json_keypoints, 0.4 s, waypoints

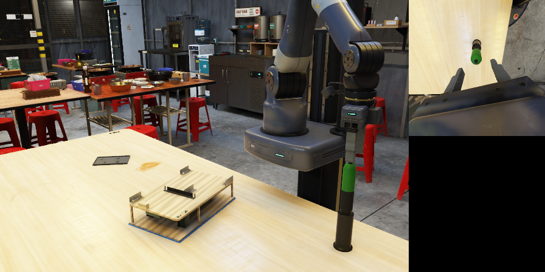R 221 360 1023, 1 1 -100, -96 -29 -1, 64. Base. Camera 1016 822 1332, -57 -77 -29, -79 61 -3
{"arm": {"points": [220.0, 359.5, 1143.1, 260.7, 372.6, 1023.4, 180.7, 347.9, 1022.8]}, "base": [0.0, 0.0, 0.000]}

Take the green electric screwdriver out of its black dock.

{"arm": {"points": [220.4, 351.1, 1111.7, 256.4, 363.6, 991.9, 185.4, 341.7, 991.4]}, "base": [0.0, 0.2, 0.000]}
